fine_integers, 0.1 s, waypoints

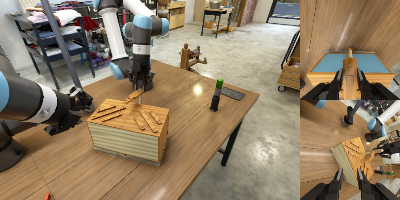R 441 -180 314, -40 56 -73, 2 80 60, 33. L 339 145 224, 11 -24 -96, 90 44 -1, 31. Camera 855 -306 619, -58 58 -57, 72 70 -3
44077,-18034,31442,1488,-26001,-8795,3254,33943,14457,22359,15372,24748,-2181,3112

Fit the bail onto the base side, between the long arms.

43476,-25546,29852,555,-29513,-7278,3254,34203,14037,20966,15191,24503,-2317,2140
